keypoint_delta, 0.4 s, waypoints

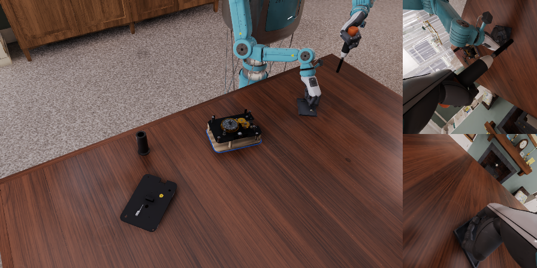R 496 938 1105, -1 100 4, 25 4 -97, 0, tips 18 38 106, 20 52 108, 7 44 65. L 615 636 1104, 23 27 -94, 96 -23 17, 0, tips 36 -65 102, 19 -34 74, 5 -34 72. Base. Camera 1698, 0 72 70, 100 0 0

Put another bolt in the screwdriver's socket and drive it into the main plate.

R500495501500500498500500498t500503499i501496498m500501498 L499499500500502501500502501t498492495i503488480m500491479 B500500500
